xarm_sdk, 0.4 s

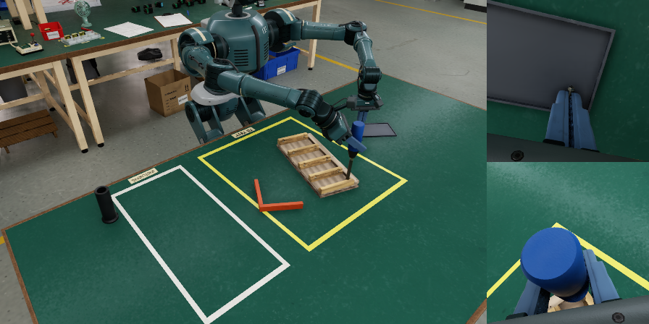R 730 -91 928, 50 59 -63, 76 -64 0, 35. L 519 238 775, 0 0 -100, -59 -81 0, 2. Base. Camera 1223 -915 1535, -63 49 -60, 62 78 -1
right.set_servo_cartesian([730.4, -91.0, 928.5, 180.0, -50.8, 49.9])
right.set_gripper_position(272)
left.set_servo_cartesian([519.1, 238.3, 775.0, -179.9, -0.2, -36.4])
left.set_gripper_position(13)
base.move(0.0, 0.0, 0.0)

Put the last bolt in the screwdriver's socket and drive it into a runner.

right.set_servo_cartesian([730.5, -90.9, 921.3, 180.1, -50.6, 50.0])
right.set_gripper_position(11)
left.set_servo_cartesian([519.0, 238.0, 792.8, -179.9, -0.2, -36.4])
left.set_gripper_position(1)
base.move(0.0, -0.1, 0.0)
